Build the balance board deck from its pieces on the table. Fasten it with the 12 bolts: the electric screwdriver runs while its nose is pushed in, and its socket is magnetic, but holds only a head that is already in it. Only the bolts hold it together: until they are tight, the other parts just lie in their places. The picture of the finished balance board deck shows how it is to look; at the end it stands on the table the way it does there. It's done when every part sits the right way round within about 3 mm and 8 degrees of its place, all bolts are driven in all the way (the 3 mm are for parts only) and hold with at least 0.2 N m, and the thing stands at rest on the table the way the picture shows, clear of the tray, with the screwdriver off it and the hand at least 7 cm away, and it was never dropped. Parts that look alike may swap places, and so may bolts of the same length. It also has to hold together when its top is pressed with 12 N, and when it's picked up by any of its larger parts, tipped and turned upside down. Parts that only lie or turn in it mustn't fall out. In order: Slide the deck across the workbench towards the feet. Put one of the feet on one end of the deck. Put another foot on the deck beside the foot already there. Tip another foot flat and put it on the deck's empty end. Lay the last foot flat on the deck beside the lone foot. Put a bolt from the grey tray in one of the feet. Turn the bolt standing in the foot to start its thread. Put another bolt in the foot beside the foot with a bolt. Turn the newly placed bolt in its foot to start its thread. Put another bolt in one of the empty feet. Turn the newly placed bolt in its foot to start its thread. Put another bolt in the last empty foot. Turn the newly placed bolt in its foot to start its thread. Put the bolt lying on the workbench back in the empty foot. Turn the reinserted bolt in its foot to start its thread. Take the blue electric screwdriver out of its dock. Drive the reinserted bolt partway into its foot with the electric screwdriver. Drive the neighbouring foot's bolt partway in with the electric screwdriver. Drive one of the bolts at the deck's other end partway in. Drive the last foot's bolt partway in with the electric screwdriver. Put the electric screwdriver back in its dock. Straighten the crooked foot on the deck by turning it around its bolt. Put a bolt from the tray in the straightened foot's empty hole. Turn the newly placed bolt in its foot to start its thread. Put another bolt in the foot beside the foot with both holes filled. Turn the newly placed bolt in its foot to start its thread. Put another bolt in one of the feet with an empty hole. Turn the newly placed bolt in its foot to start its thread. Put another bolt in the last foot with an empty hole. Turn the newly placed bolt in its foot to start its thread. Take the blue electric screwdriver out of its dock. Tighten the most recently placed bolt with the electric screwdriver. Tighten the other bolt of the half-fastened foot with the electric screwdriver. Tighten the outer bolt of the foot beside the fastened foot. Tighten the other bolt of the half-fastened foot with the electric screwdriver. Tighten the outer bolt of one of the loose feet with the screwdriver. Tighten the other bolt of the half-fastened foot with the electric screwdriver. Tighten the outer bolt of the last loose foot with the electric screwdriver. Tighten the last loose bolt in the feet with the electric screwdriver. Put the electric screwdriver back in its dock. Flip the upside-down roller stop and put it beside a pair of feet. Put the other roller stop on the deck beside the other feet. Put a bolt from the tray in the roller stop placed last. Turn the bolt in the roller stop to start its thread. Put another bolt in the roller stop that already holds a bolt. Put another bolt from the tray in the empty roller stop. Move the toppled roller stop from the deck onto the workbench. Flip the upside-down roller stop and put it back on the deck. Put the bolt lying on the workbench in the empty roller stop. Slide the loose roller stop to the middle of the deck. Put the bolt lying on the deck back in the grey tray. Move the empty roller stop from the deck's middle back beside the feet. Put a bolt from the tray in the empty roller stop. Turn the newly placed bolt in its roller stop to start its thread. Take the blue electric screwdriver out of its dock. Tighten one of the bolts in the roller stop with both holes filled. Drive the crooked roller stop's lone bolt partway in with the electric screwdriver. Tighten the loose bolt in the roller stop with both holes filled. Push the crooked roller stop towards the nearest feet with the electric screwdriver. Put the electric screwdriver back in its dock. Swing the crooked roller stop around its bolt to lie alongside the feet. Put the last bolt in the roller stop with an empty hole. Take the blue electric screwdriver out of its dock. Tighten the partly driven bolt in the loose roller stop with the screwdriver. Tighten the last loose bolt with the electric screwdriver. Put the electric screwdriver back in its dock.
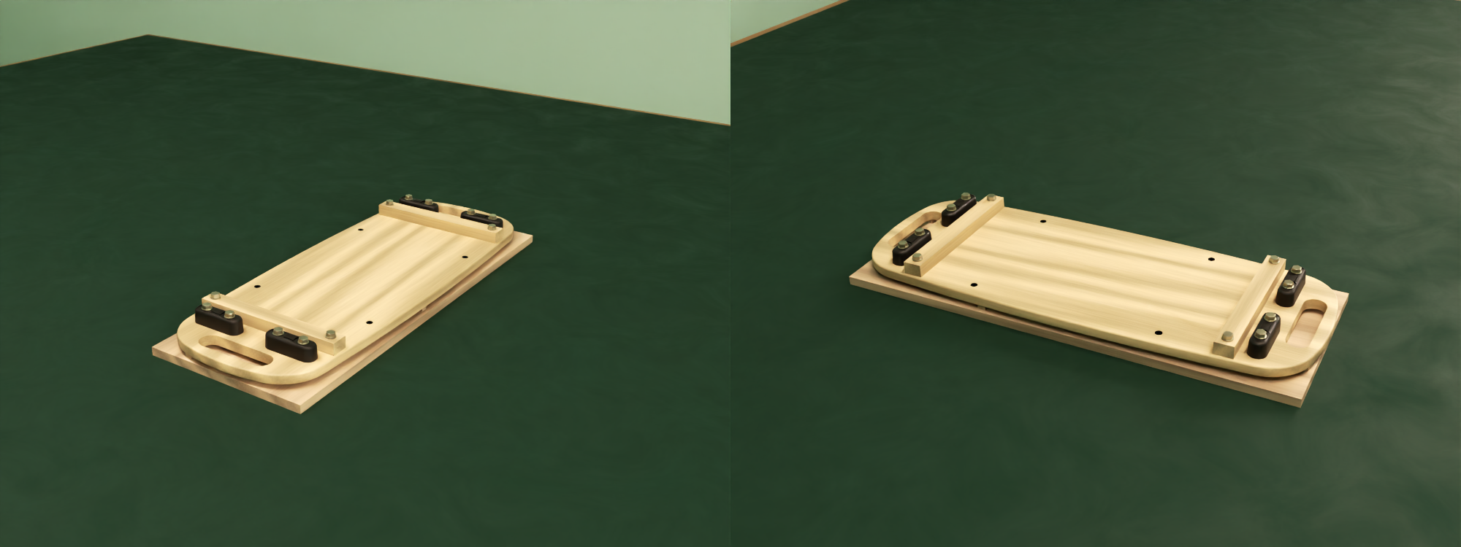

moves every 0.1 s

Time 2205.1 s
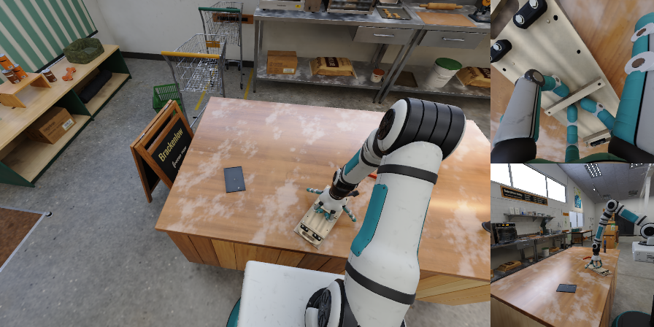C551 R589719359500600500433501425025t500479633i613464629m512517633r488517633l388463630e575562320

Rt500505500m497496500r503496500l499500499
Rt500505500m497496500r503496500
Rt500505500m497496500r503496500
Rt500505500m497496500r503496500
R500500499t500501499m499499499r500499499
